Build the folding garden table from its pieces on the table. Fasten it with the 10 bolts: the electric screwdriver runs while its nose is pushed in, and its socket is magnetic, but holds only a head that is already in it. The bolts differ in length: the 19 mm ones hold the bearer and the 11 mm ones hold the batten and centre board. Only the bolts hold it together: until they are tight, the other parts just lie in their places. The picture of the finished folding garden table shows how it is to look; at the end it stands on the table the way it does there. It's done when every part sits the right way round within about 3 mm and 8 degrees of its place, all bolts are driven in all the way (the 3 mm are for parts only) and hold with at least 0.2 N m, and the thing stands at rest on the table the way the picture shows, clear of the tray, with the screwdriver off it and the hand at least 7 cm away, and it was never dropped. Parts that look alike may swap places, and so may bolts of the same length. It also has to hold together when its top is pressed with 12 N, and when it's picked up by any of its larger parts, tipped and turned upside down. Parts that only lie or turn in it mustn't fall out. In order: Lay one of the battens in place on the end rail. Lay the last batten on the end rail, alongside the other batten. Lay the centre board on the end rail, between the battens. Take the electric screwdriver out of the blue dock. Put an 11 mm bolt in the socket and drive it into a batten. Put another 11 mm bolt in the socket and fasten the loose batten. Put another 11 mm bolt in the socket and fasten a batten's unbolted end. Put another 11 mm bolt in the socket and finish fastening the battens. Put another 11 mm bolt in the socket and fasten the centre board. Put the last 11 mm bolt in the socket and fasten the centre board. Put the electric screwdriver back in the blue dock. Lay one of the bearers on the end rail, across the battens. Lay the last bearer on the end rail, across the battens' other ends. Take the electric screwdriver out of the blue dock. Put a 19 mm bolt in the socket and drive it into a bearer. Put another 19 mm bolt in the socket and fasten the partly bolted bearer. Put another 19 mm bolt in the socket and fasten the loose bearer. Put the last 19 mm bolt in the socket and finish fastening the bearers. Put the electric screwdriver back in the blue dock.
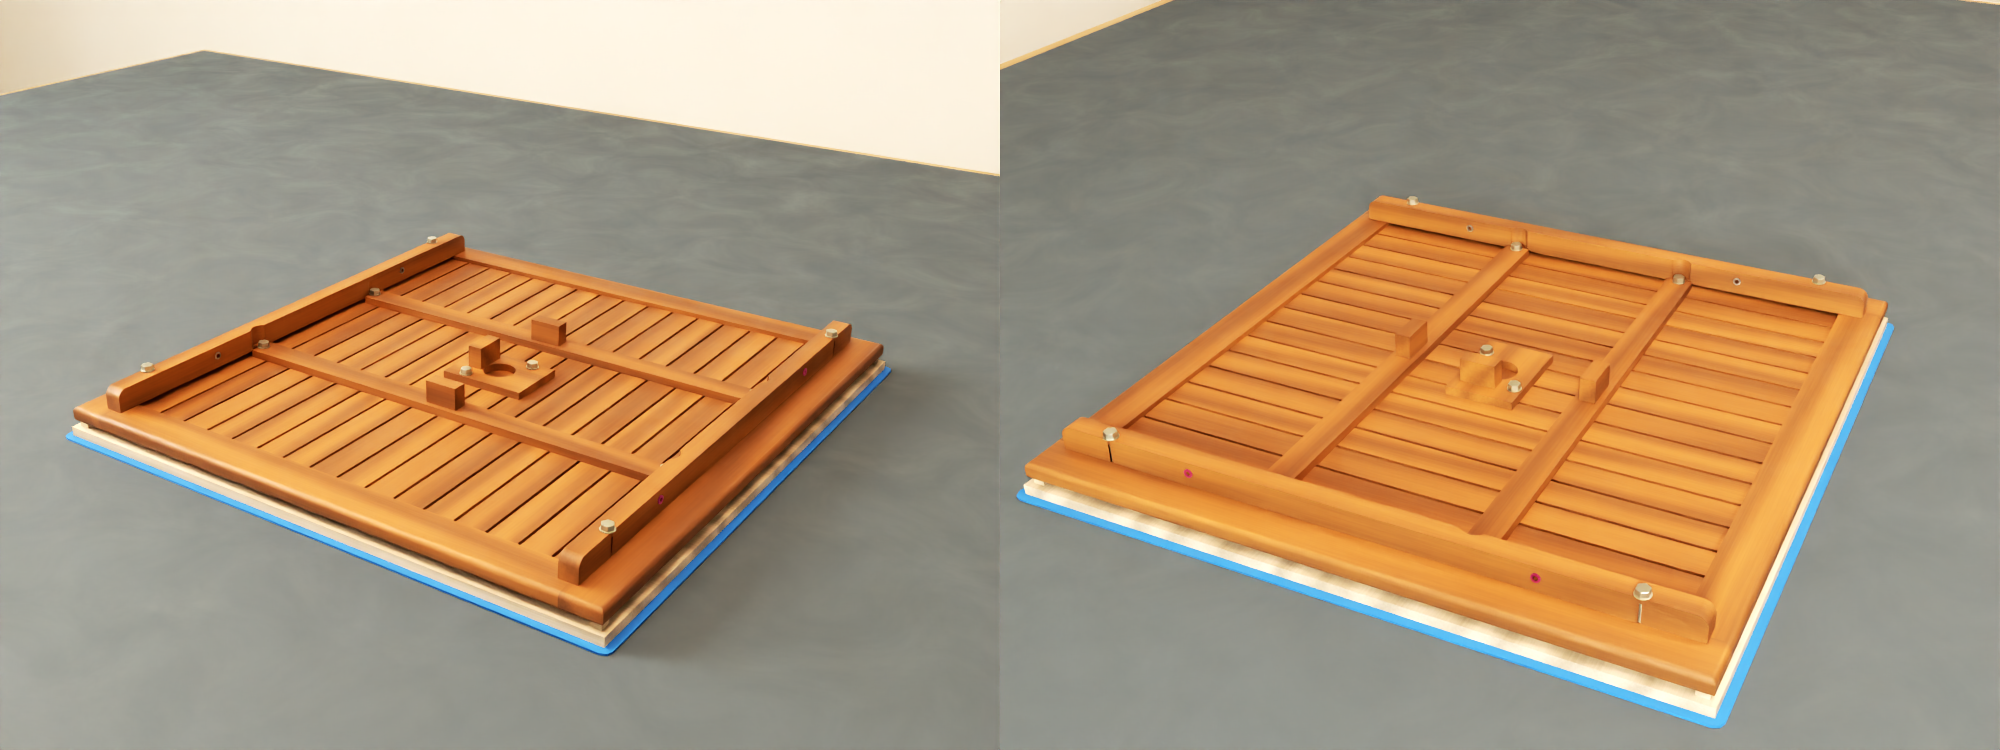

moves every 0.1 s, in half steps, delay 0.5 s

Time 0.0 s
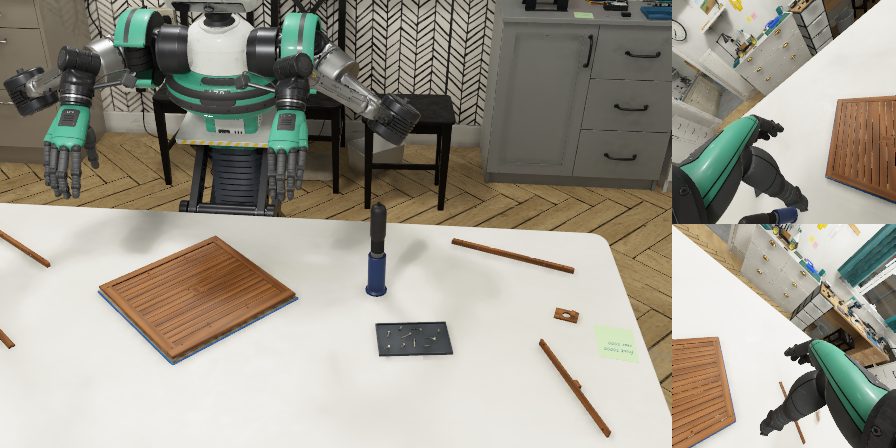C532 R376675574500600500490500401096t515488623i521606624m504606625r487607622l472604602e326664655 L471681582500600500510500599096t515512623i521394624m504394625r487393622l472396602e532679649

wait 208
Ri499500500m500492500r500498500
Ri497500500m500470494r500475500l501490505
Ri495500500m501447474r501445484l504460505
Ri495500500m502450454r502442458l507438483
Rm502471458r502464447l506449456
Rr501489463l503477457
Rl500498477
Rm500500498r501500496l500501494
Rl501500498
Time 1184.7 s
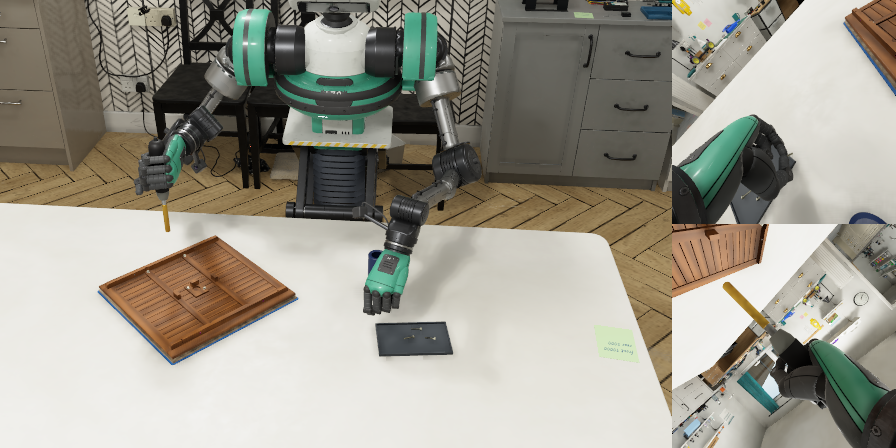C532 R393684587409504460540524411000t536565602i520537570m505535570r491529569l479528568e400714694 L520745557497600506543496590000t518461606i519448608m507455563r489458557l478459552e571710649

L518498495506482499500
L518496495507482497500
L517496496507482497500
L518496495506482499500
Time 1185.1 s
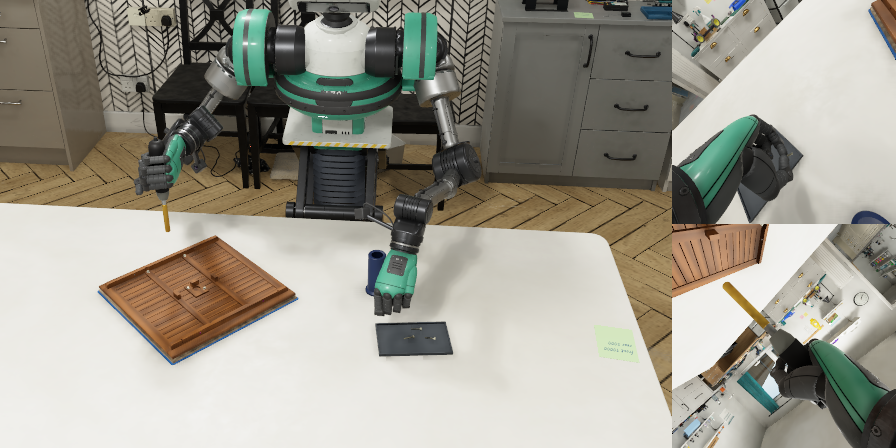C532 R393684587409504460540524411000t536565602i520537570m505535570r491529569l479528568e400714694 L524744556496599511531490594000t518461606i519448608m507455563r489458557l478459552e570709648

L515498495506482499500
L515498495506482499500
L514498497504482498500
L517500496504482498500
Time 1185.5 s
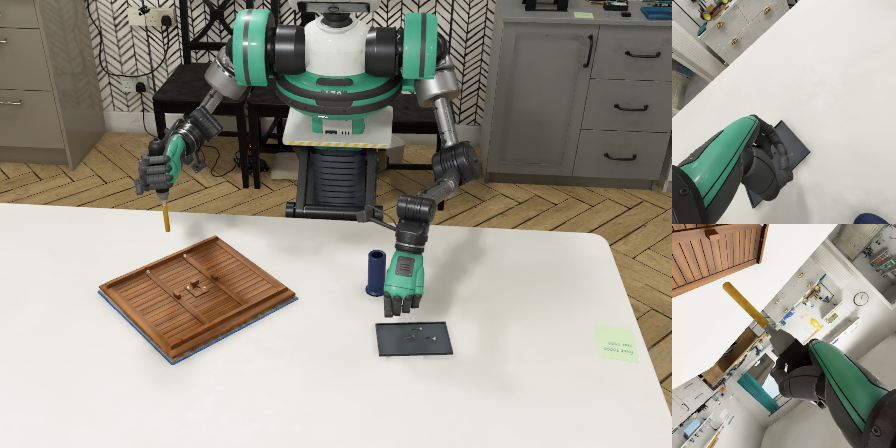C532 R393684587409504460540524411000t536565602i520537570m505535570r491529569l479528568e400714694 L527744555495599515519486597000t518461606i519448608m507455563r489458557l478459552e570708647

L516500498504480498500
L514498497504480498500
L511498498501482498500
L511498498501482498500
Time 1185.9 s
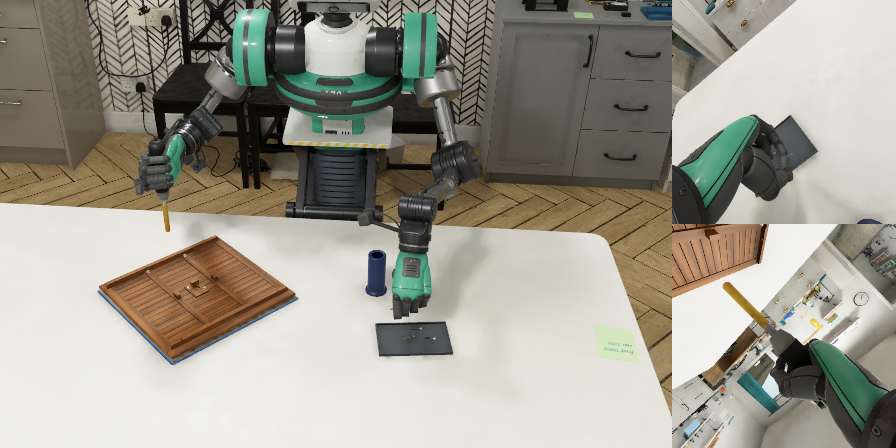C532 R393684587409504460540524411000t536565602i520537570m505535570r491529569l479528568e400714694 L530743554494598519507482598000t518461606i519448608m507455563r489458557l478459552e569707646

Rt498506497 L511502498504482498500
L512500496504480498500
L511500498504480498500
L511500498501480498500
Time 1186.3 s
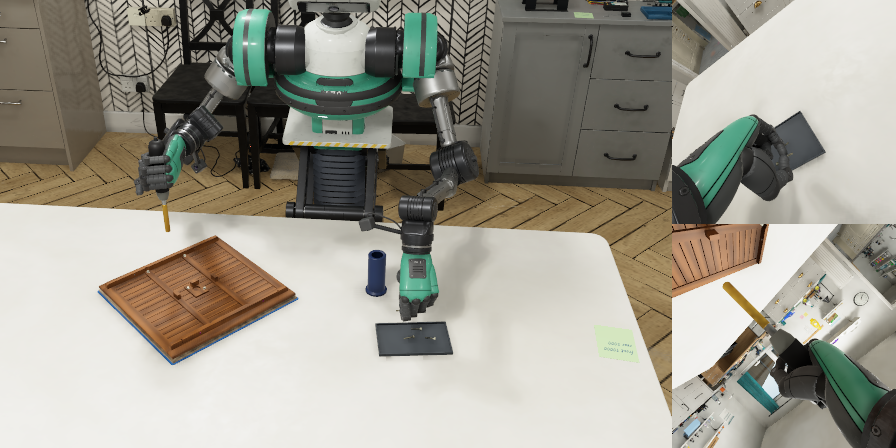C532 R393684587409504460540524411000t536565602i520537570m505535570r491529569l479528568e400714694 L533743553493598520493480598000t518461606i519448608m507455563r489458557l478459552e568707645

L509500497501482498500
L509500497502482497500
L508500498502482497500
Rt497506496 L508500498501480498500
